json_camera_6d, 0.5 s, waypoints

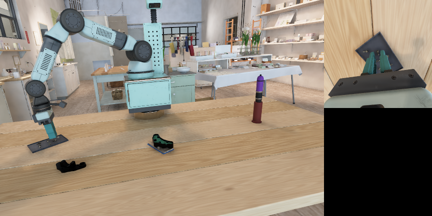R -505 124 900, 15 93 33, 34 26 -90, 16. Camera 392, -6 -95 -29
{"arm": {"position": [-0.505, 0.124, 0.900], "rotation": [0.927, -0.248, 0.283, 0.344, 0.259, -0.902], "gripper": 0.016}}

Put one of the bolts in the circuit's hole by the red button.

{"arm": {"position": [-0.486, 0.138, 0.912], "rotation": [0.927, -0.247, 0.283, 0.344, 0.259, -0.902], "gripper": 0.016}}
